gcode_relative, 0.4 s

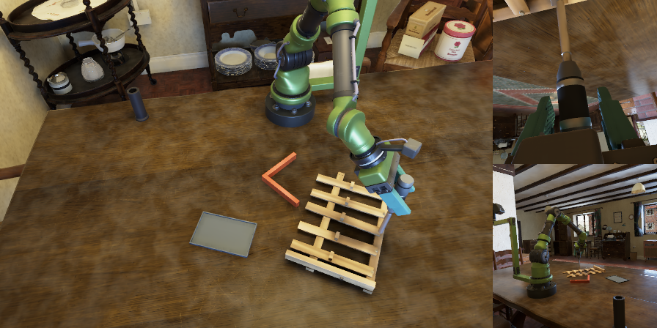R 510 121 919, 38 58 -72, -84 55 0, 52. Camera 884 -242 1508, -66 6 -74, 14 99 -4

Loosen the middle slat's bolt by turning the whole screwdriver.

G91 G1 X-0.7 Y-3.5 Z2.7 A-12.8 B8.2 C-1.1 S52.0
